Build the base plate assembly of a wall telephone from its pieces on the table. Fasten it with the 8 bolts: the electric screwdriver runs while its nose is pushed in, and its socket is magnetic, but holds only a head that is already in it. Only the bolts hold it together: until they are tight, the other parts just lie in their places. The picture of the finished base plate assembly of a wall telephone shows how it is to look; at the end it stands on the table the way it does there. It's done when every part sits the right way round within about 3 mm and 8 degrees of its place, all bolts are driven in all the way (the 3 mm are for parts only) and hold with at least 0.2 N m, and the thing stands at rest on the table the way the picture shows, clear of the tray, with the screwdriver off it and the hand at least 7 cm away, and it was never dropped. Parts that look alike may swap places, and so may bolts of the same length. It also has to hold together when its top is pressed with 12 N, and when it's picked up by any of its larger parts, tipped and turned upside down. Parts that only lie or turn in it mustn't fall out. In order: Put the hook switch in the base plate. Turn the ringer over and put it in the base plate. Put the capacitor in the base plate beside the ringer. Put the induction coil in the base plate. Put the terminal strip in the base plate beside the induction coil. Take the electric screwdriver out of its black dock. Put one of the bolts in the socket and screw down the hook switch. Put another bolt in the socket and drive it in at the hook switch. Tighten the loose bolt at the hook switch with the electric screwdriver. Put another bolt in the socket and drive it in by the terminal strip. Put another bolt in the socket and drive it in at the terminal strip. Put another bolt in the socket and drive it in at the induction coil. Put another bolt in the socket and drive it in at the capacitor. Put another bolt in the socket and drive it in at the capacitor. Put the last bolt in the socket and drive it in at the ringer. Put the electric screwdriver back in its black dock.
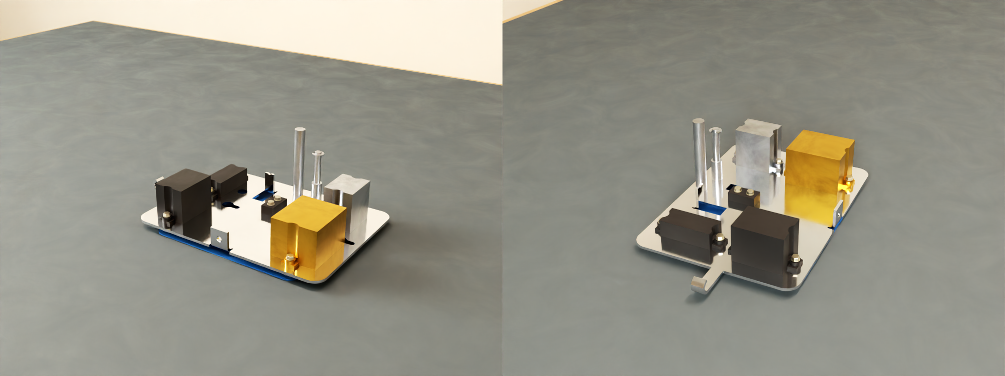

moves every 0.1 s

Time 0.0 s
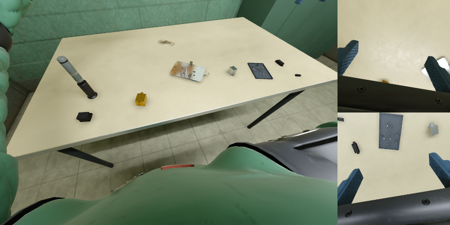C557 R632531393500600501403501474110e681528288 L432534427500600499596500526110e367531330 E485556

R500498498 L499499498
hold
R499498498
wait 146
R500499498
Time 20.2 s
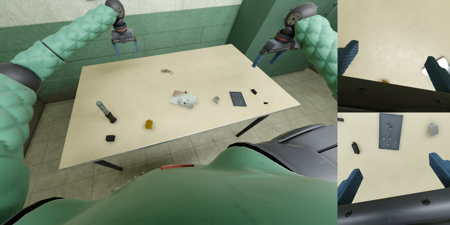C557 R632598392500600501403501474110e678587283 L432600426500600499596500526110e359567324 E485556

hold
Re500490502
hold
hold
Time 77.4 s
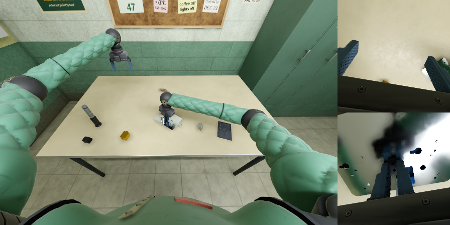C548 R494675387498600500580501440012e610615336 L413604447500600499600500501110e356566334 E499547

R502499499500500500514
R502499499500500500511
hold
hold
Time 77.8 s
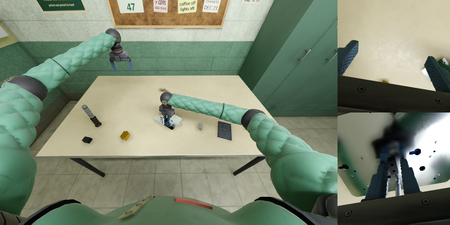C548 R494675387499600500580501440023e610615336 L413604447500600499600500501110e355566334 E499547

L501498498500500500460
R500496499 L501499496500501500500
R500493499 L501501491500502500500
R504488498500503500500 L502506481500505500500
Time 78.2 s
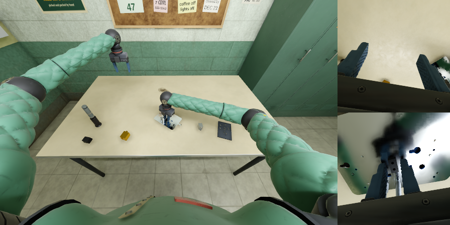C548 R494674386499600500580501440023e610614336 L413605445500600499600500499071e354567333 E499547

R510482496500506500540 L502511469500509500500
R522480492500512500540 L502515460500512500500
R535481488500520500540 L501518456500513500500e479511479
R545485487500527500520e535498481 L502522453500514500500
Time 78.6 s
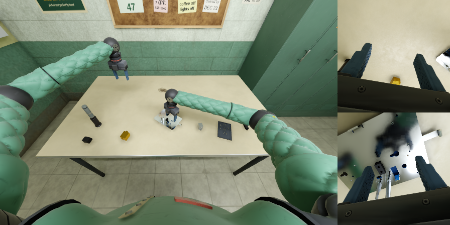C548 R505666383499600500565501424070e619613333 L413613429500600500598500482070e345571324 E499547

R549488487500530500500 L504523452500514500500
R551489487500531500500 L505524451499514500500
R552489486500531500500 L504524451499514500500
R553488486500532500500 L503523451499514499500
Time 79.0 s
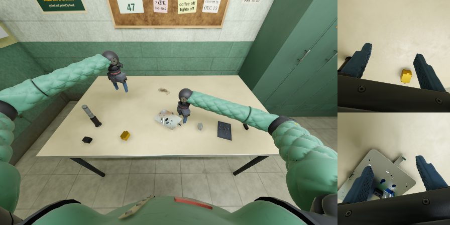C548 R523662379499600501530502405070e636612322 L414622412500600500594500465070e334575313 E499547

R553488485499532500500 L502522451499514499500
R553488486499532500500 L503521451499514500500e485505477
R552488487500532500500 L505520451500514500500
R548489488500529499500 L505519453500514500500
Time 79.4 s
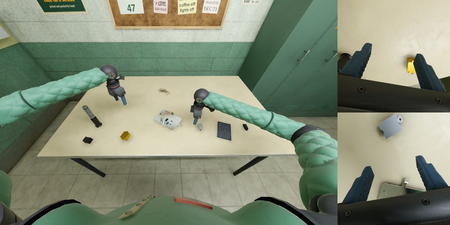C548 R547658373499600502478501402070e652609307 L416633389500600500583500444070e326578301 E499547

R545490488499528499500 L504523452499514500500
R534491490499522500500 L503521453499514500500
R522494492500514500500 L502521453500514500500
R512496495500507500500 L502521452500514500500e488501479
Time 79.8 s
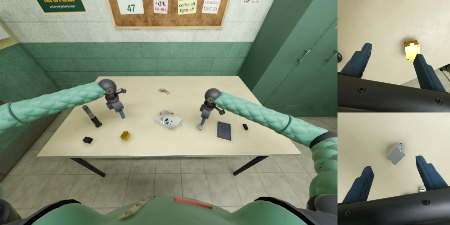C548 R559655370500600501452501412070e662605297 L416643370500600500569500428070e319580290 E499547

L502521454500514499500
R501499499 L502521457499513500500
L503519460499512500500
L504514469500510500500
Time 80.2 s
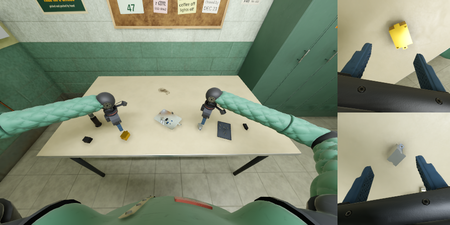C547 R560654370500600501451500413070e663605296 L418650354500600499557500418070e315579281 E499547

L503508479500507500500
L501503489
hold
hold
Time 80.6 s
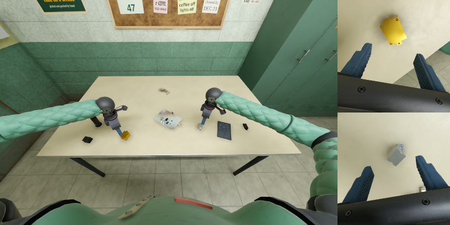C547 R560654370500600501451500413070e663605297 L418652349500600499551500414070e314579279 E499547

hold
hold
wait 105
L501499499500500500490
L501501499503498499500
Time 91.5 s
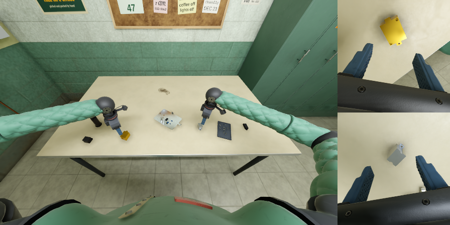C547 R560654370500600501451500413070e663605296 L418652349500600499552500414067e314579279 E499547

L501503499507495497500
L502507499513489493500
L503511501519484490500
L502514501522481487500
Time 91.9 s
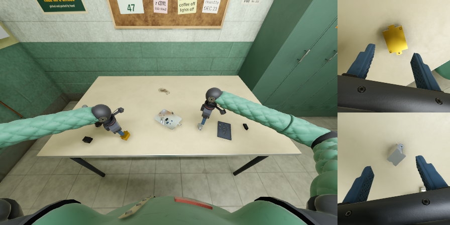C547 R560654370500600501451500413070e663605296 L419656349507598517564508423060e311579271 E499547

L502514501524479484500
L502514501525480481500
L503513501524481480500
L504511500521484480500
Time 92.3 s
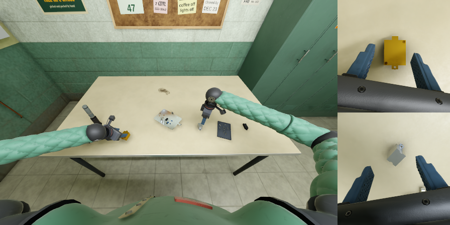C547 R560654370500600501451500413070e663605297 L419662350520583552585511449060e307579256 E499547

L504509500519486481500
L502506500515490485500
L502504499510494489500
L501501499505497494500
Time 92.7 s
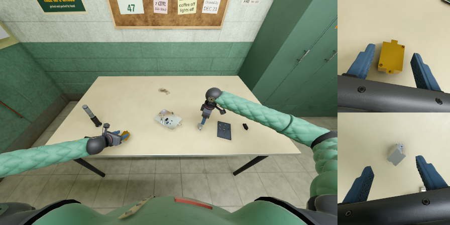C547 R560654370500600501451500413070e663605297 L420665351527565571593501464060e307582249 E499547

hold
hold
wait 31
L501501500
L501503501e502504507
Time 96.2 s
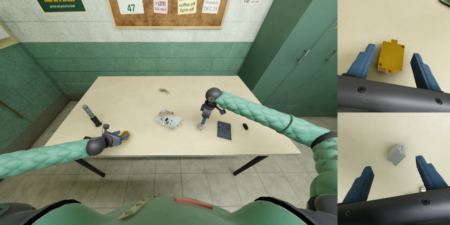C547 R560654370500600501451500413070e663605297 L420666351527563572594499465060e307583249 E499547

Re498498503 L502508502
L502513504
L503515505
L503514505
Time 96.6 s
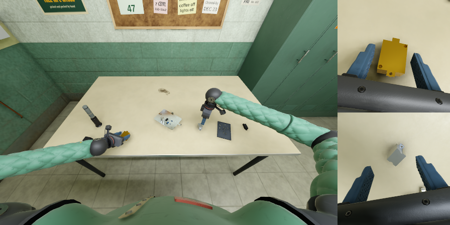C547 R560655370500600501451500413070e663605297 L421672353527563572594499465060e308587252 E499547

L503511504
L502508502
L502505502
L501502501
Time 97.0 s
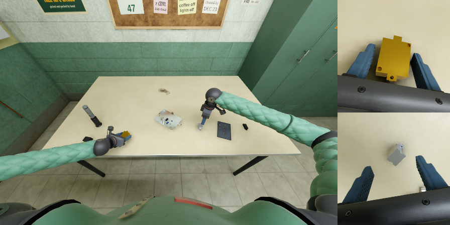C547 R560655370500600501451500413070e663604297 L421676354527563572594499465060e309590253 E499547

L501500500
hold
L501499499500500500460
L501499499500500500460
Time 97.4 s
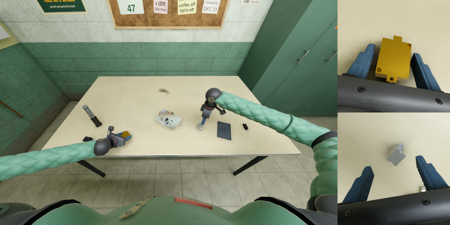C547 R560655370500600501451500413070e663604297 L421676355527563572594499465060e309591253 E499547

L501499499500500500460
L500498499501500500460
L501498499501500500490
L501498499500500500490
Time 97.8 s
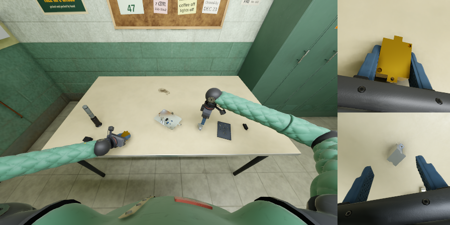C547 R560655370500600501451500413070e663604297 L421676354527563573594499465042e309591253 E499547

L501498499500500500490
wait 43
L500497499
L500494499
L500489499500500500500
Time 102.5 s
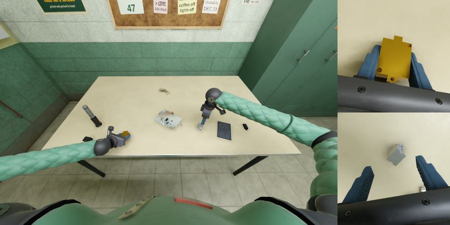C547 R560655370500600501451500413070e663604297 L421676354527563572594499465042e309590253 E499547

L501483500499500500500
L502481505494499501500
L504485513486498501500
L508490519479497501500
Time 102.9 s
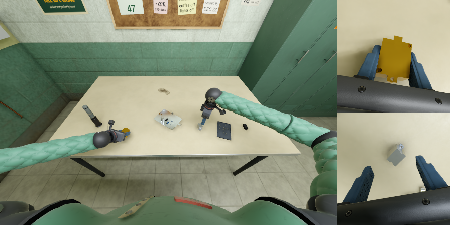C547 R560655370500600501451501413070e663604297 L422670358525573563595495468042e309587257 E499547

L510495522475496502500
L511497522474495503500
L513498524470494504500e525511560
L514499527466493505500
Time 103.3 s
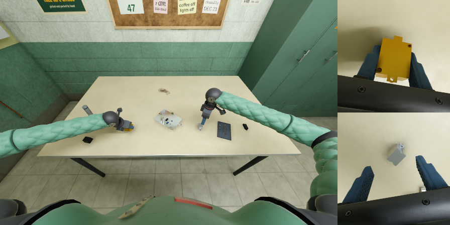C547 R560655370500600501451500413070e663604297 L426671367519591536597489477042e316591275 E499547

L515497529464493506500
L516496529464493507500
L516493528466492508500e550511572
L515492527467493509500
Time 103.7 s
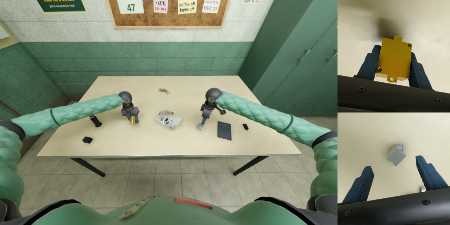C548 R560654369500600501451500413070e663604296 L432670380507598482600492495042e333595303 E499547

L512494523472494508500
L511499517479495507500
L506506508488497504500
L503510502495499502500
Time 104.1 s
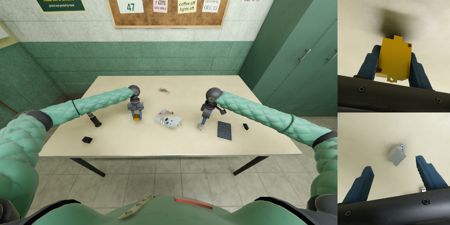C548 R560654369500600501451500413070e663604295 L436671386502591458600499501042e348598319 E499547

L500508500
L500503499
L499500500
hold
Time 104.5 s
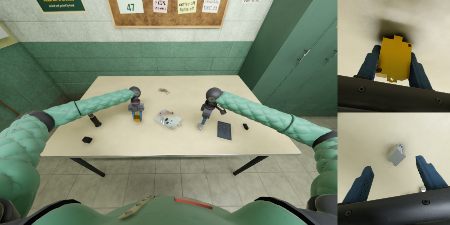C548 R560654369500600501451500413070e663604296 L436675386501590457600500502042e349600319 E499547

L500497500499500500500
hold
L500497499
hold
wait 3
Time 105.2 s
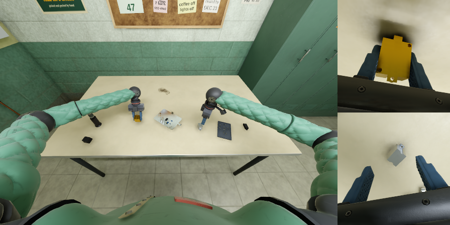C548 R560654369500600501451500413070e663604296 L436675386501590456600500502042e349600320 E499547

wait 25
L500497500
L499498501
L499498502499500500500
hold
L500498500
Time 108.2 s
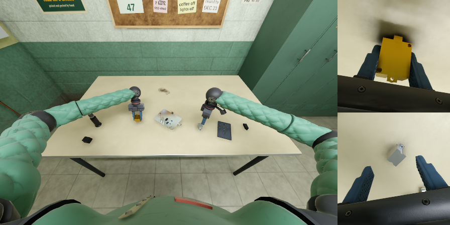C548 R560654369500600501451500413070e663604296 L436675387501589455600500502042e350600320 E499547

L499499500
L499499499
L500497499
hold
hold
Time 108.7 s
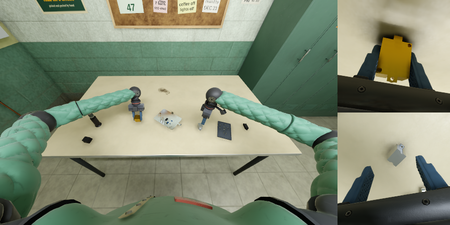C548 R560654369500600501451500413070e663604296 L436675387501589455600500502042e350600320 E499547

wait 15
L499499499500500500514
L499499499500500500510
hold
hold
L500498499
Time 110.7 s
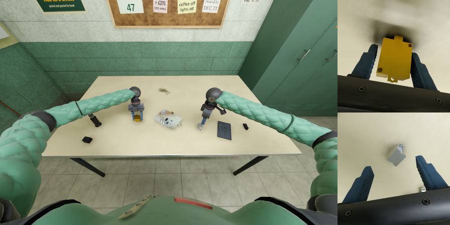C548 R560654369500600501451500413070e663604296 L436675387501589455600500502052e350600320 E499547

L500495500
L500491501
L500485502
L500479503
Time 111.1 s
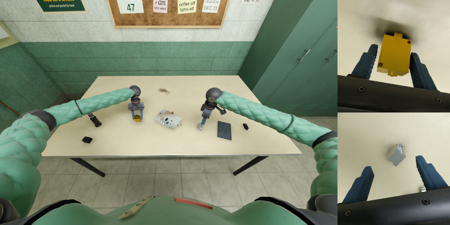C548 R560654369500600501451500413070e663604296 L436673387501589455600500502052e350599321 E499547

L501475504
L501475504502500500500
L500477503505500500500
L498481501511500500500
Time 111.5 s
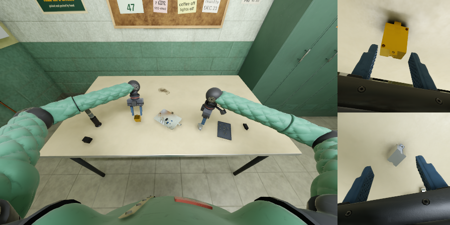C548 R560654369499600501451500413070e663604296 L436664389501590457600500502052e348595321 E499547

L499489498519500500500
L499496495526500501508e478494481
L500499493532500501500
L499499493535500500500
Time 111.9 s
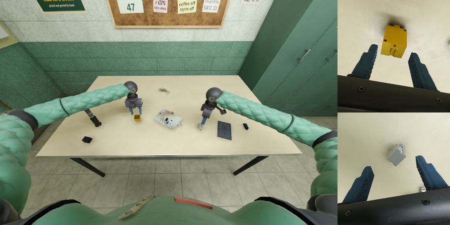C548 R560654369499600501451500413070e663604296 L436660388500600492600500502058e339592312 E499547

L499499492536500500500
L499498492536500500500
L500497492536500500500e483508469
L501496493535500500500
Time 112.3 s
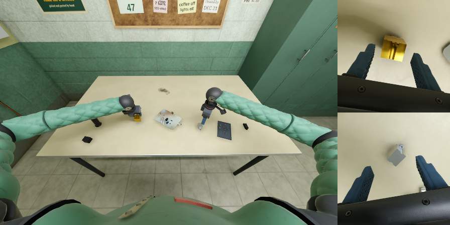C548 R560654369500600501451500413070e663604296 L436659386499590543600500502060e328594298 E499547

L501496493532500501500
L500497493527500501500
L500498495519500500500
L500499496511500500500
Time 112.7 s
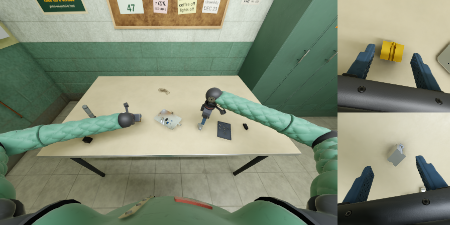C547 R560654370500600501451500413070e663604297 L436658383499568573600499502060e325600289 E499547

hold
hold
hold
hold
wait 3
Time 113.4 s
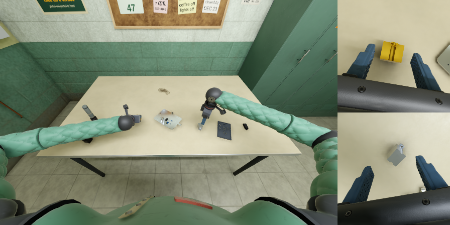C547 R560654370500600501451500413070e663604297 L436658383499565576600500502060e325601287 E499547

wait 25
L500500501e502499505
L500503502
L500509505
L500514506
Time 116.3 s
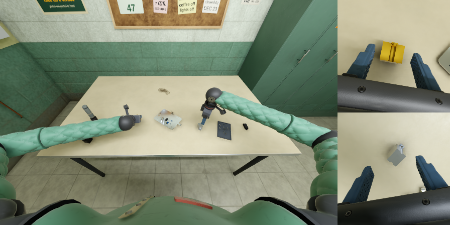C547 R560654370500600501451500413070e663604297 L436661384499565576600500502060e326601288 E499547

L500517507
L501519508
L501518508e508509507
L501517507
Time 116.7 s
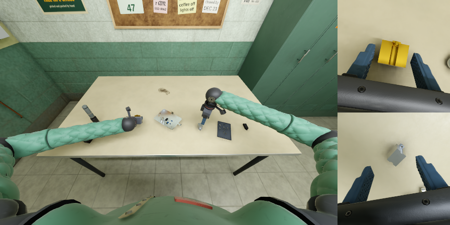C547 R560654370500600501451500413070e663604297 L436668387499565576600500502060e328605290 E499547

L501514506
L500511504
L500507503
L500504501
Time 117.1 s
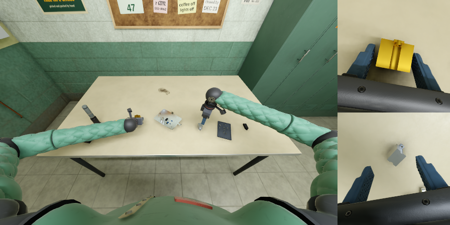C548 R560654370500600501451500413070e663604296 L436674390499565576600500502060e330607290 E499547

L500501500
hold
L500499499500500500460
L500499499500500500460
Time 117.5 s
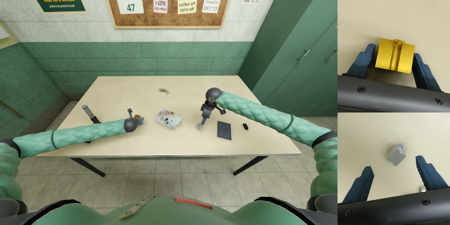C548 R560654370500600501451500413070e663604296 L436675391499565576600500502052e330608290 E499547

L500499499500500500460
L500498499501501500460
L500498499501500500490
L500498499500500500490
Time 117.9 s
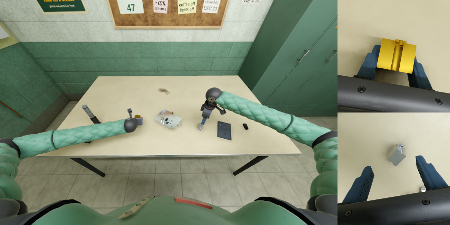C548 R560654370500600501451500413070e663604296 L436675391499565576600500502042e330608290 E499547

L500498499500500500490
hold
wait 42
L500495499
L501491500499500500500
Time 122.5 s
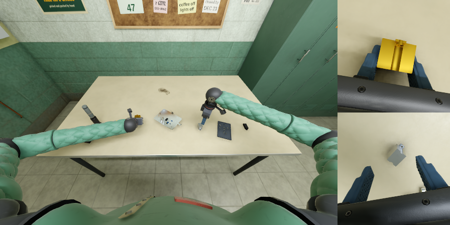C548 R560654369500600501451500413070e663604296 L436675390499565576600500502042e330607290 E499547

L502485501497501502500e502491512
L506480501492501505500
L513480503485502509500
L521483504478504512500
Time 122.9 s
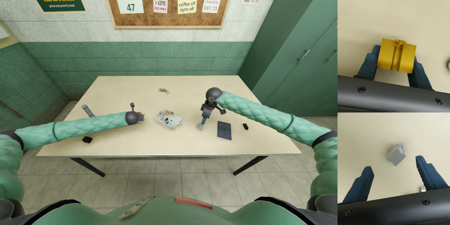C548 R560654370500600501451501413070e663604297 L440668392494576565600509498042e332603297 E499547

L527487506472505515500
L531490507469506515500e548489562
L534492508467507515500
L534492508467507514500
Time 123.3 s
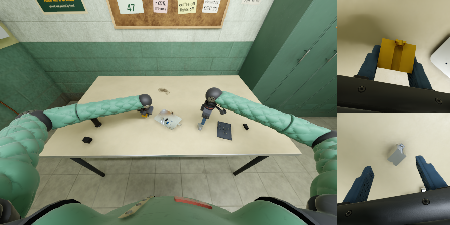C548 R560654369500600501451500413070e663604296 L450666394482593532596524484042e349598320 E499547

L536493507467507513500
L536492507467507511500e569494551
L536493506466508510500e572482551
L535493507466507509500e575470550
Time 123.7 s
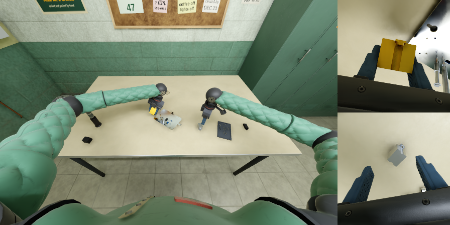C548 R560654369500600501451500413070e663604296 L465666397467594488588526461042e375594340 E499547

L536495509466507508500e583466547
L534496510466506506500e588470540
L532499510467505505500e593478531
L526502510471504504500e590490521
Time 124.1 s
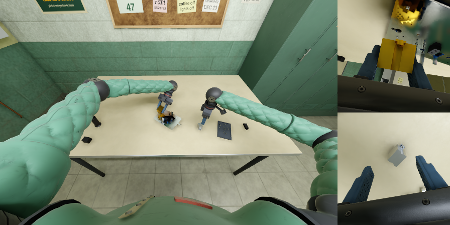C548 R559654369499600501451500413070e662604295 L480666402455570445582508443042e407582356 E499547

L518507508479503503500e576499511
L510509505488502501500e557501505
L504506501495501500500e539500502
L501502499
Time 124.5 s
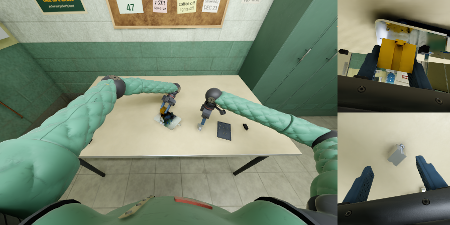C548 R559655368499600501451500413070e661605295 L484672403452559435580500441042e427580359 E499547

hold
hold
hold
hold
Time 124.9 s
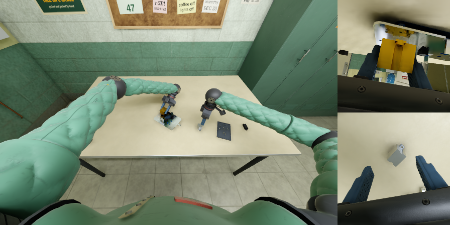C548 R559655368499600501451500413070e662604295 L485672403452560435580500441042e428580359 E499547

hold
hold
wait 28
L499498499
L498499498e515504500
